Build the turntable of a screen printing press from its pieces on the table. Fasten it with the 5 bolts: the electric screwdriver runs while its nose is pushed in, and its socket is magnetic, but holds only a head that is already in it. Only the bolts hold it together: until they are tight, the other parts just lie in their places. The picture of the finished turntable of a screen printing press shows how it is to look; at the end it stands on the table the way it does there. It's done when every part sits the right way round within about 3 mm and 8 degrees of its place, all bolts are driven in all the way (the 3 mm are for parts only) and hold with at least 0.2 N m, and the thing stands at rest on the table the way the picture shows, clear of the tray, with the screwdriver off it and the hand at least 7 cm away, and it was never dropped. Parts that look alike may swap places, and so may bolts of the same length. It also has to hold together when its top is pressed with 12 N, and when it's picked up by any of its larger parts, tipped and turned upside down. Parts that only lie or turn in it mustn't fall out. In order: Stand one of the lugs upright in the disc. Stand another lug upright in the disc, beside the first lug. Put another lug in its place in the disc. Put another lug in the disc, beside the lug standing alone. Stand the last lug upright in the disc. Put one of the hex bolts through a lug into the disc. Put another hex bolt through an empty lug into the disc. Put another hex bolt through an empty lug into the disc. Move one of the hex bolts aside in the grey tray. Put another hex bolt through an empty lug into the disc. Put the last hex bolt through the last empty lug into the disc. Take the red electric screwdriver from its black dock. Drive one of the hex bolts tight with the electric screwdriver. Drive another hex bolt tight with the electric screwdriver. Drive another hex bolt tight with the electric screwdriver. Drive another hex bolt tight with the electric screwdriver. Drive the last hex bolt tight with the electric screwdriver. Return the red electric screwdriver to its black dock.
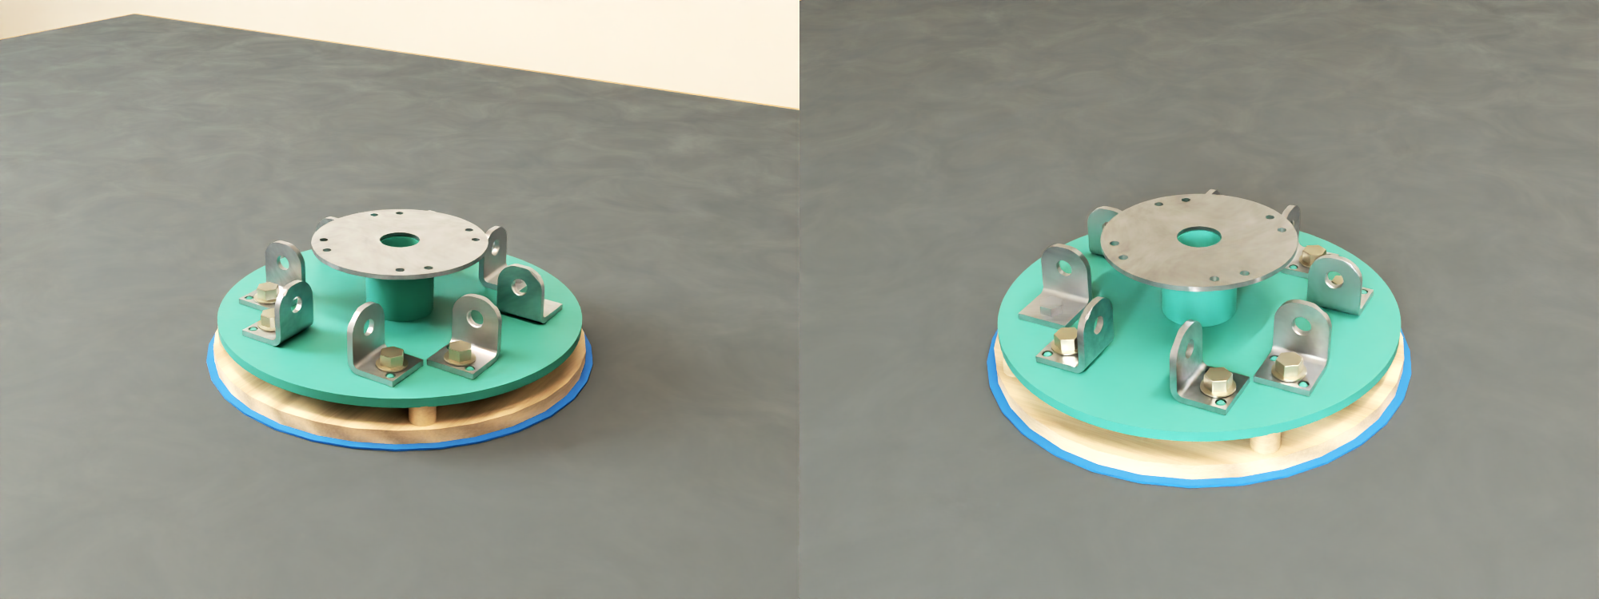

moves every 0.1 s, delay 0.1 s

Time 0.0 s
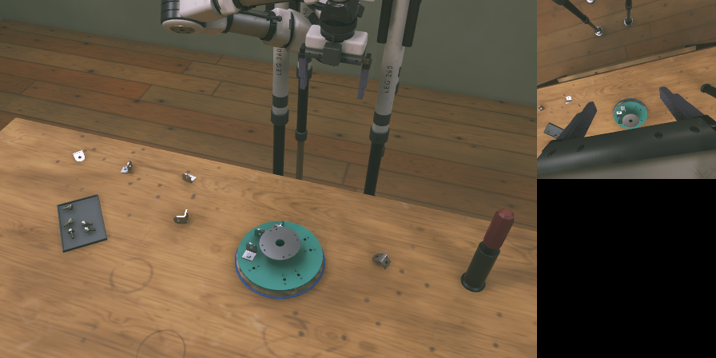C544 R530650465500600500595500468110e452620501

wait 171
R502503496500501500460
R504508489500502500460
R509514480500504500460
R514519472500507500500
R518523466500508500500
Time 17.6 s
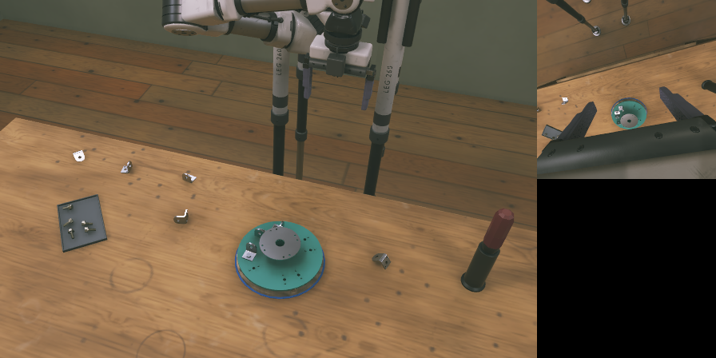C544 R532654459500600501593501464107e453620497

R520526463499509500460
R520528461499509500460
R520530459499509500460
R520530458499509500460
R519529458499509500473
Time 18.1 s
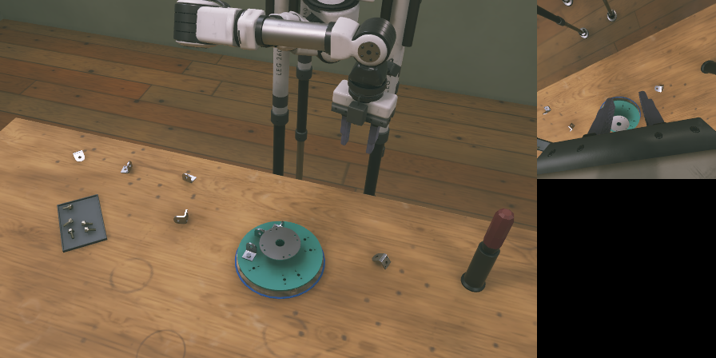C544 R543668439499600501586501449036e462619481

R519529458499509499500
R520529458499509499500
R519529460499509500500
R518528463499508500500
R515523469499507500500
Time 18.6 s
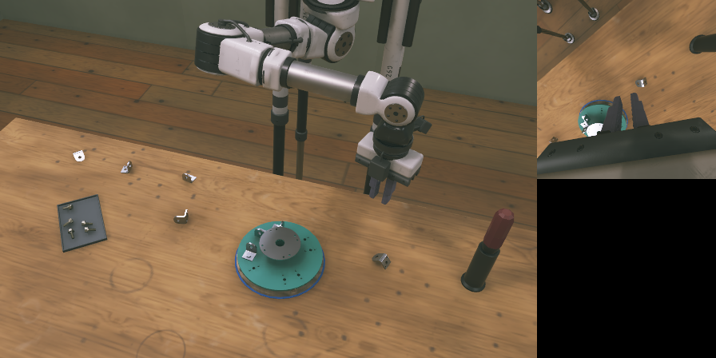C544 R553684418499600501577501436016e473623464

R511516478499505500500
R507509487499503500500
hold
hold
hold
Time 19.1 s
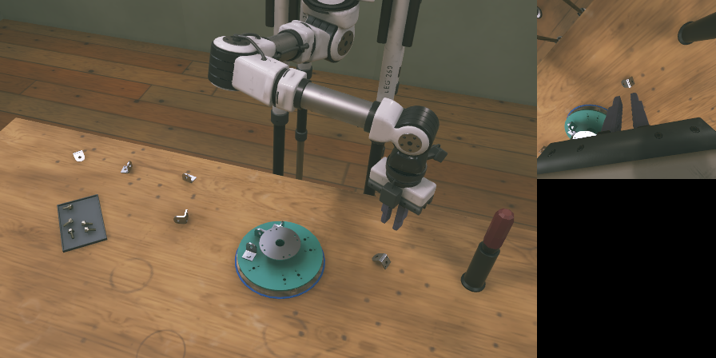C544 R557690410499600500573501431016e480627457

R500500500
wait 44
R500501500500499500518
R499503500498493502500
R499506500495486504500
R499509500491478506500
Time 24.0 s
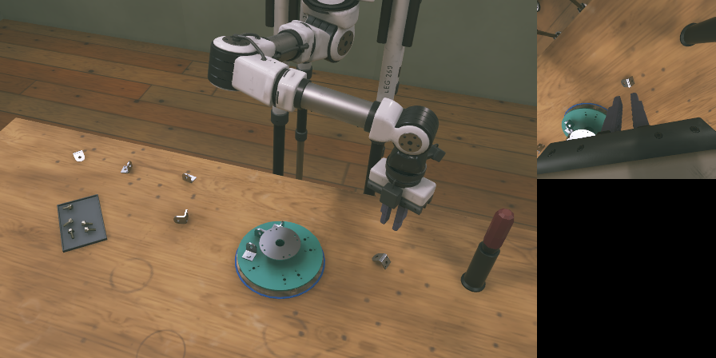C544 R557691410498600498577501436016e480627457

R499511501489474506500
R498512501488472505500
R498512501488472505500
R498512500487472503500
R498512500487472502500
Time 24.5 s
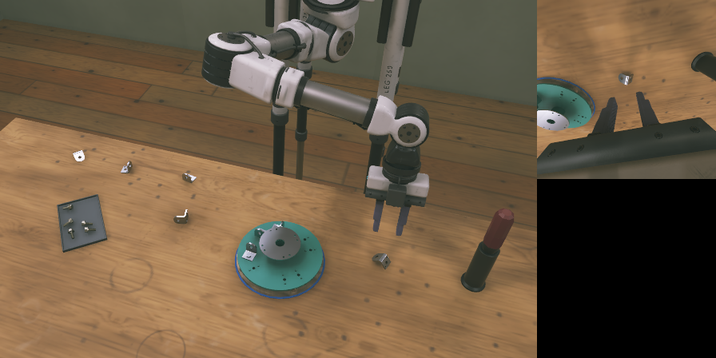C544 R556697410496596473599500485034e476627461

R498513500487472500500
R498513500487472499500
R498513500487472497500
R498512500487472496500
R498512500487472495500
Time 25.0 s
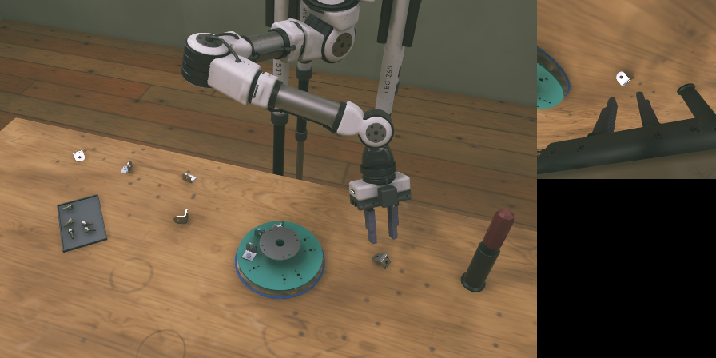C544 R555704410518587454593500536034e463635472

R498512500488472494500
R498512500489472492500
R498511500491474492500
R498508500493479493500
R499505499495485495500
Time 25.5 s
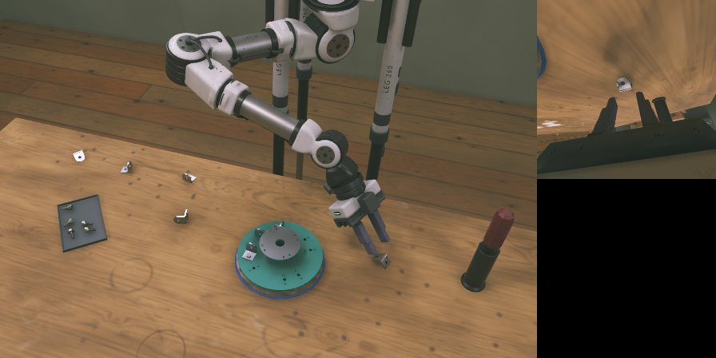C544 R554709410548575454569500573034e454641484

R499503499497492497500
hold
R500500500
hold
hold
hold
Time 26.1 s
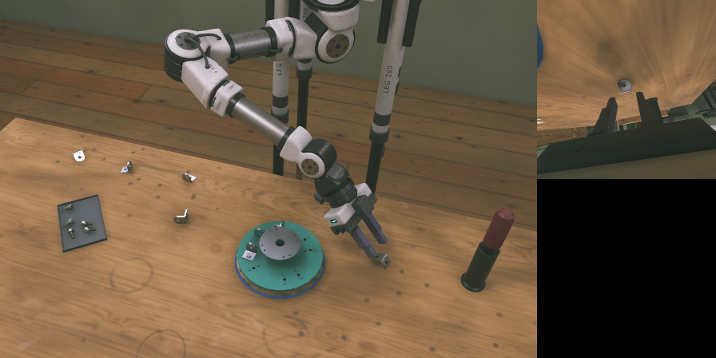C544 R554710410556571457561500579034e452640487

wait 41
R500503500500499500500
R502508499500498500500
R503512498500497500500e503502493
R503513498e504500492
R502512498e504498493
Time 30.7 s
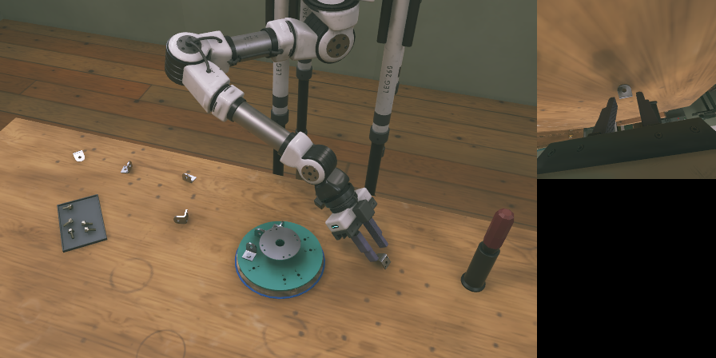C544 R555714409557571459559500581034e453641485

R503509498e504497493
R502506499
hold
R500501500
hold
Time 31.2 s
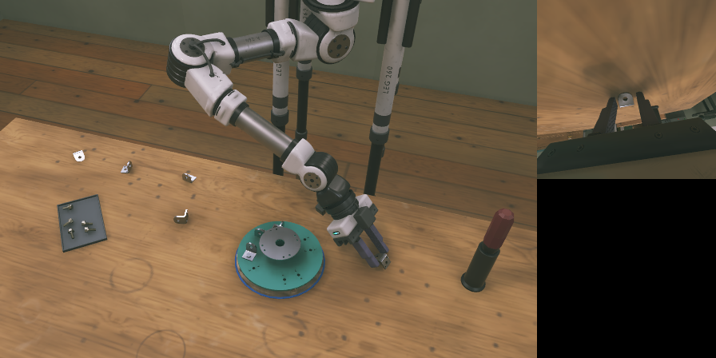C544 R556718409557571459559500581034e455641482

R500500500500500500487
hold
hold
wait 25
R500496500501501500500
R500487499502502502500
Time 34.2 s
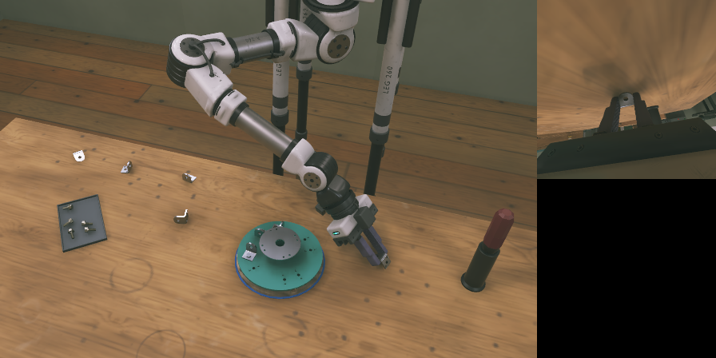C544 R556717409557571459559500581024e455641482

R501482499504506505500
R501483500509513510500
R501487500512518513500
R500490500514520514500
R500494501516521513500
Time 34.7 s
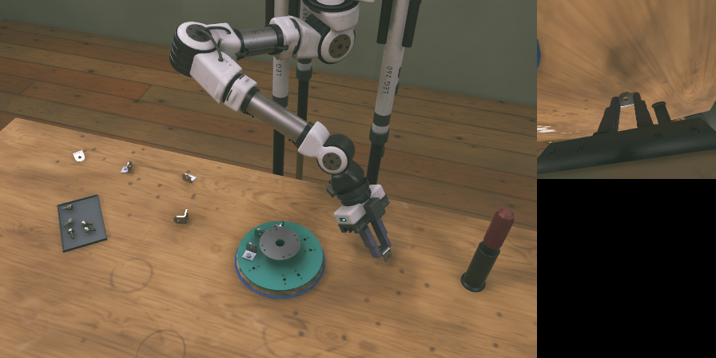C544 R556710409537584460574499567024e463627474

R501496500517521512500e527491471
R501497500518520510500
R500498501519520509500e526498474
R500498500519520508500
R501500500519520506500
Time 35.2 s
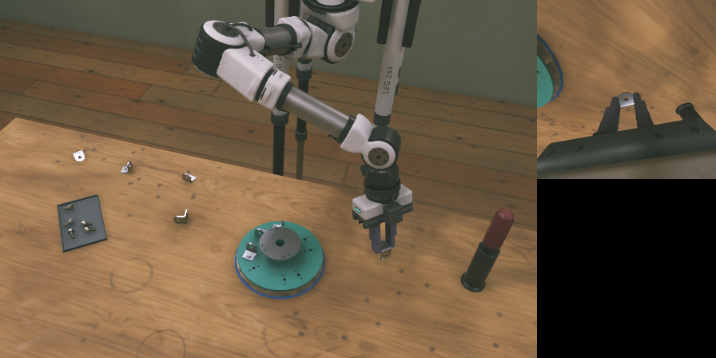C544 R556708409509597479592499538024e475624463

R500501499520520505500
R500500500520520503500
R501500500520520502500
R500501500520519500500
R500501500520519499500
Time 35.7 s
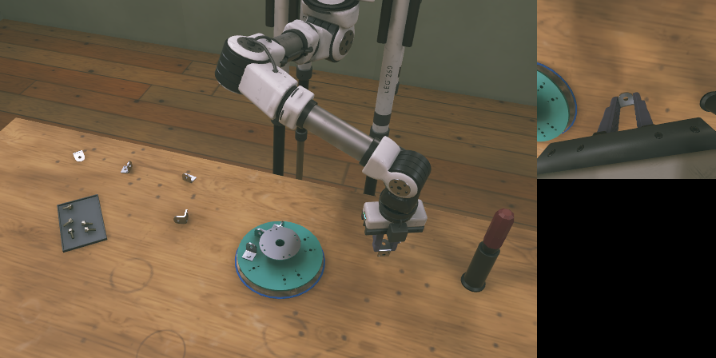C544 R556708409500599514600500502024e486627453

R500501500520520497500
R501501500520520496500
R500502499519520494500
R501503500519520493500
R501504500518520491500
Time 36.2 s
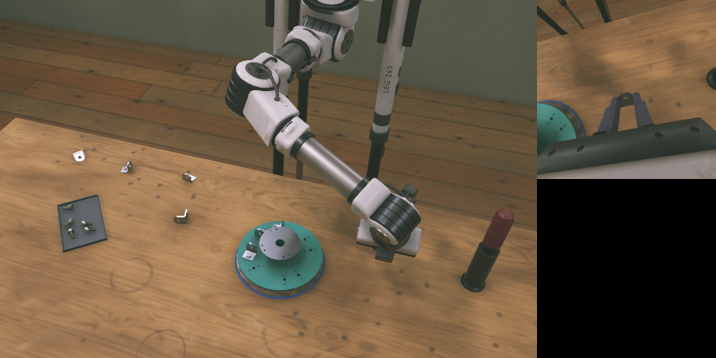C544 R557708409516587546594500466024e489638449

R501506500517520490500
R500509500515519490500
R500512500512514492500
R500512500506508495500
R499510499502503498500e499506501
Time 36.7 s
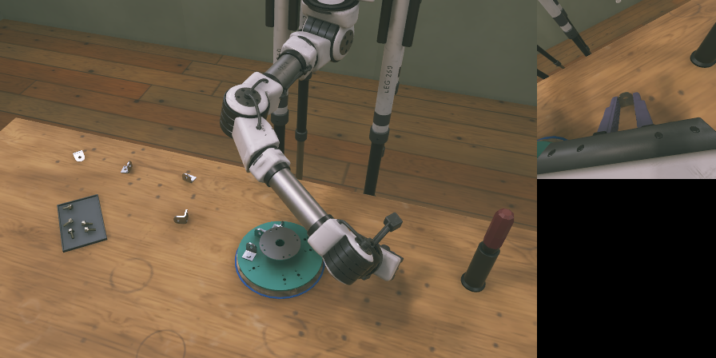C544 R557713409548565559577501436024e484654451

R498506499
R498504497
R498504496
R498504496
R497504497
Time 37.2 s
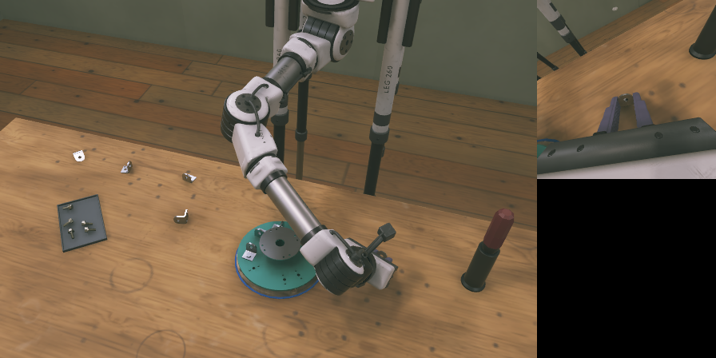C544 R556715408550564559576501435024e485655450

R498504498
R498504498
hold
hold
R500501500
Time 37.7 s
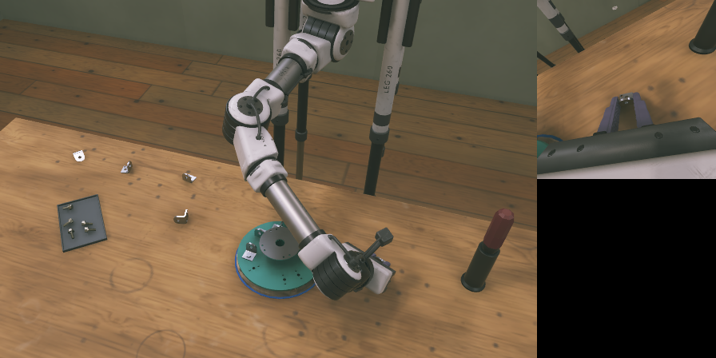C544 R555717407550564559576501435024e486656450

hold
hold
hold
R500500500500500500510
hold
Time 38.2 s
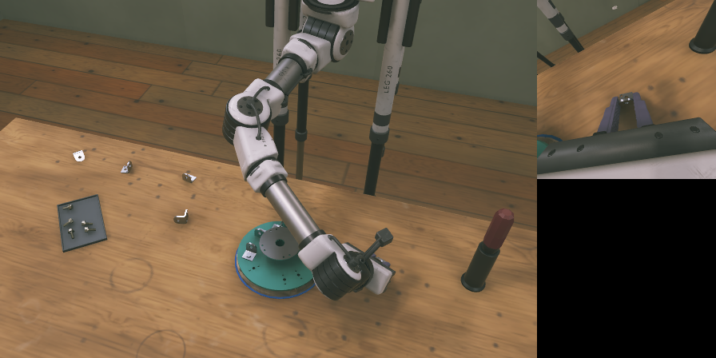C544 R555717406550564559576501435024e485656450

hold
hold
hold
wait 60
R500498500
R500490500
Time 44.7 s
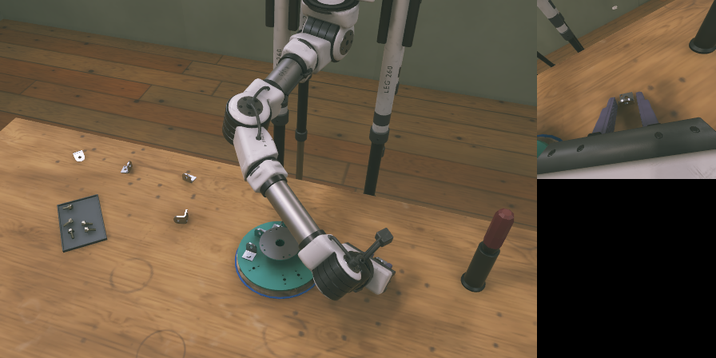C544 R555717406550564559576501435034e485656450

R500481499499502501500
R500481499496510504500
R499486499493520508482
R499492500491526511500e469466526
R499495499491528513500
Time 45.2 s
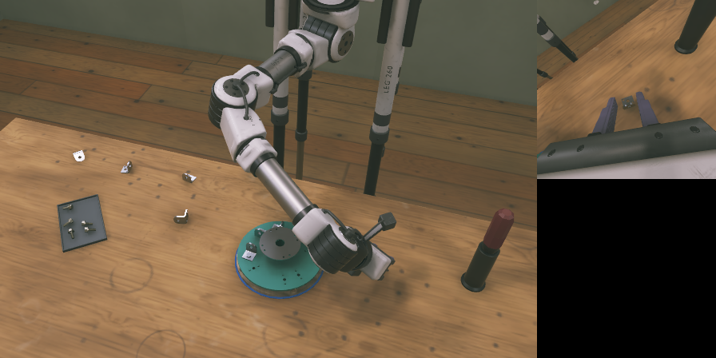C544 R555710406554572543562501421034e479649454

R500498499493529514500
R500498499494529514500
R499499500495529515500
R499498500497529516500e510455508
R499499500499529516500e512467502
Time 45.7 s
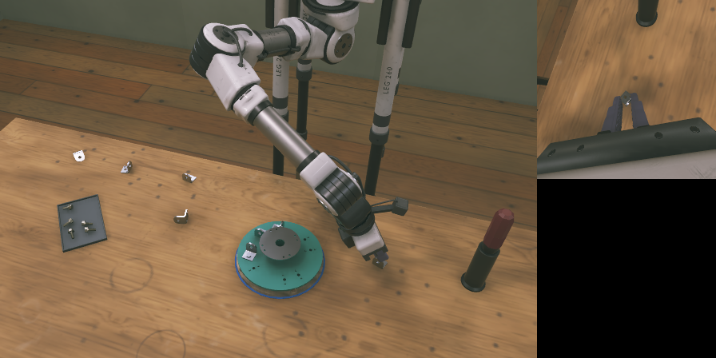C544 R555709406545589507513501401016e472626465

R500499500501530516500e514477497
R500499499503530516500e517486493
R500499499504529516500e517495488
R499500499506529516500e516505484
R500501500507529514500e515513481
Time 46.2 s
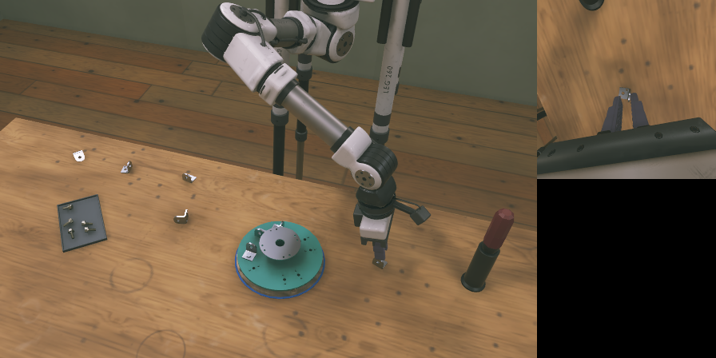C544 R554708406513599494456500410016e481616461

R500504500507524511500e511517483
R499504499505516508500e508516487
R500503499503508504500
R500501500501503501500
hold
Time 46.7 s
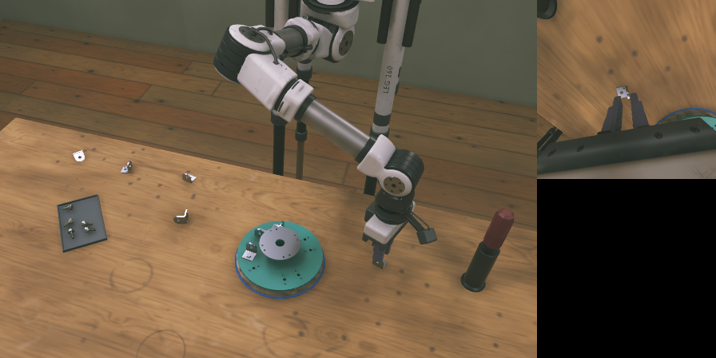C544 R554710405500600500435500424016e485622456

hold
hold
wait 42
R500502500
R499508499
R498514498500499500500
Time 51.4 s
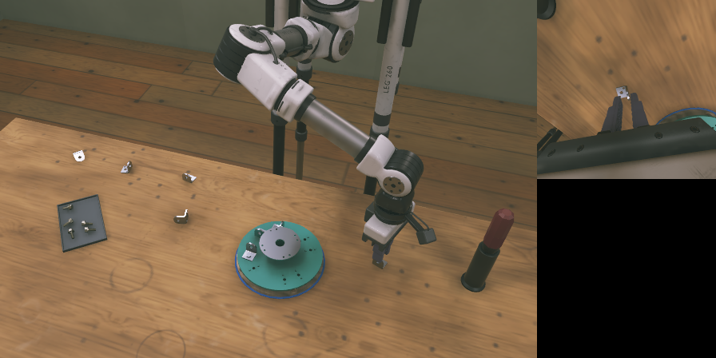C544 R554710405500600500435500424016e485622456

R499515499
R500512501
R500507501
hold
hold
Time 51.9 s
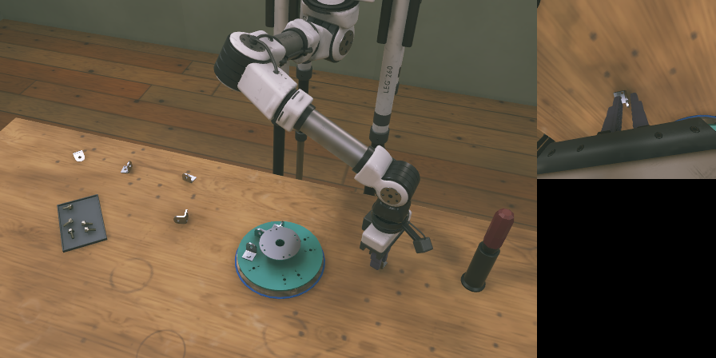C544 R554716405500600500435500424016e485625455

R500499500500500500484
hold
hold
hold
hold
hold
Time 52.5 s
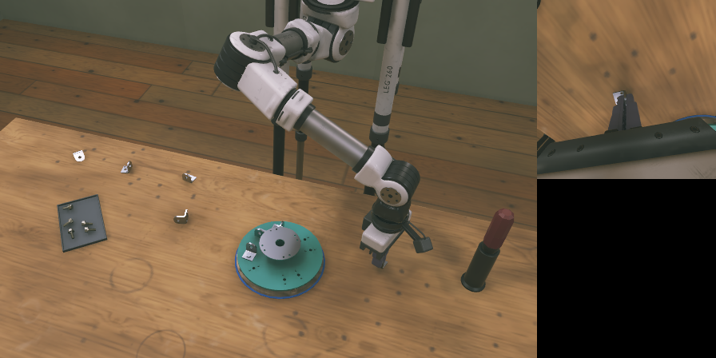C544 R554716405500600500435500424002e485625455

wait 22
R499499500
R498492500500501500500
R496483501500503500500
R487476505500512500500e485496512
R476474510501521500500e475499519
R467479513501529500500e469503525
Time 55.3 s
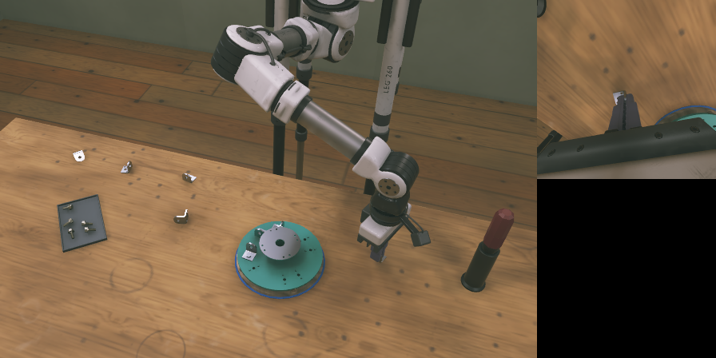C544 R551710406500600500430500429002e482623457

R463484514500533501500e471499528
R462489515500535501500e471501529
R462490515500536500500e472502530
R462493516501536500500
R462494517501535500500e479494533
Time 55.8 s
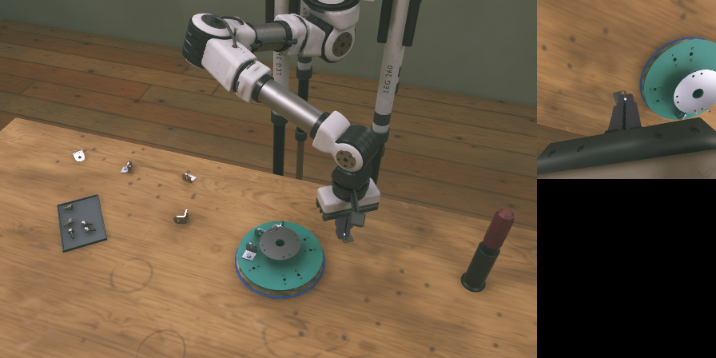C544 R532701413500600499402500481002e466623472

R465493516500533500500e479504532
R469493513500529500500
R475495510501522500500e488501521
R484496507501515500500
R492498504
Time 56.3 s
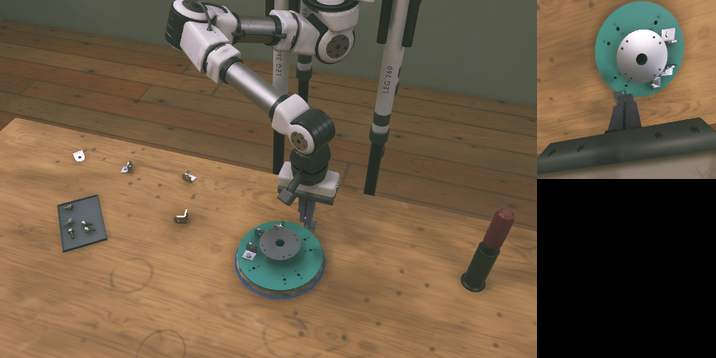C544 R515698421500600500407500536002e456623488

R497500501500502501500
hold
hold
hold
hold
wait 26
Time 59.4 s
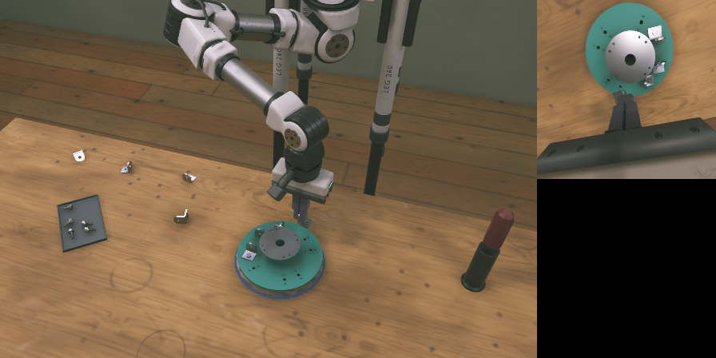C544 R513698422500600500409500542002e456622489

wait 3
R500504500
R500511500
R501517500500500499500
R501520499
R500519499
R500516499
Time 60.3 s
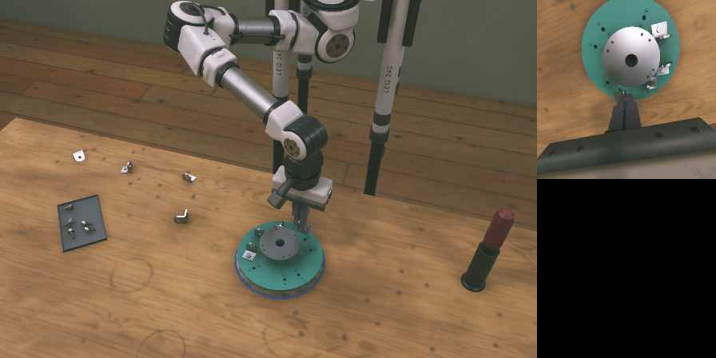C544 R513705421500600500409500542002e455626487

R501511500
hold
hold
hold
hold
hold
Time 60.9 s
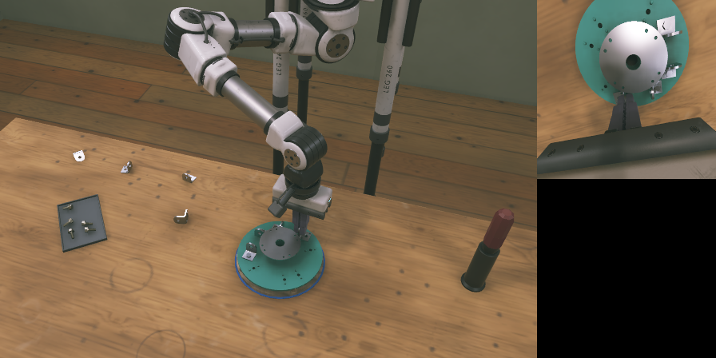C544 R513709421500600500409500542002e455628487

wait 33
R499501499
R498504498
R499505499
R499504500
R500503500
R500504500
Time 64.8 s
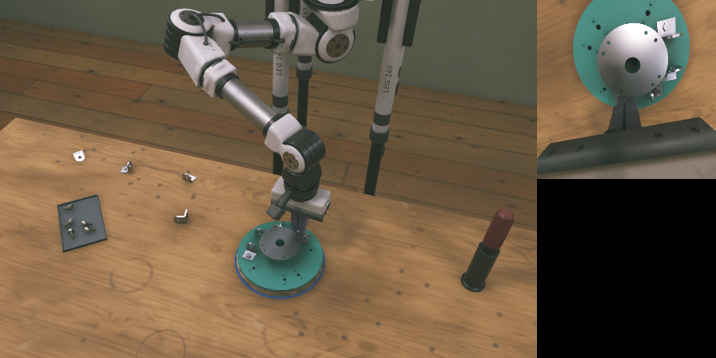C544 R512710421500600500409500542002e455628487

R501503500
hold
R501503500500500500500
hold
hold
hold
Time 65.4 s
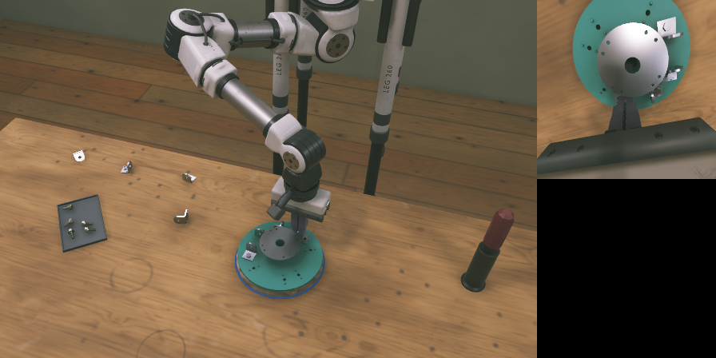C544 R512710421500600499409500542002e455629487

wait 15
R501503500500500499515
R501503500500500499509
hold
R501503500501500500500
hold
hold
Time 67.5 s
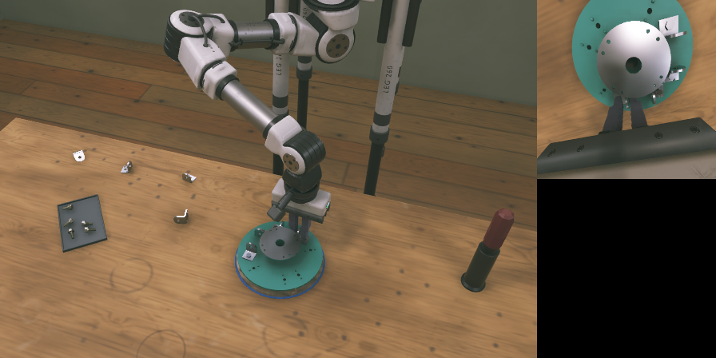C544 R513711421500600500409500541011e455629487

hold
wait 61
R500497500
R500489499
R497481500
R489475502
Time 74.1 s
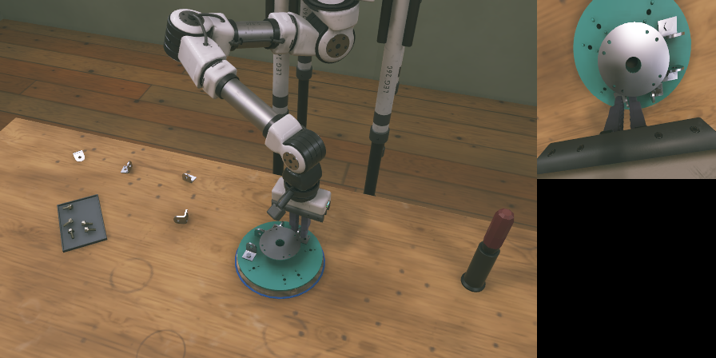C544 R513709421501600500409501542011e455628487

R480473505500500500505
R468478508
R459484511
R453489513
R452492513
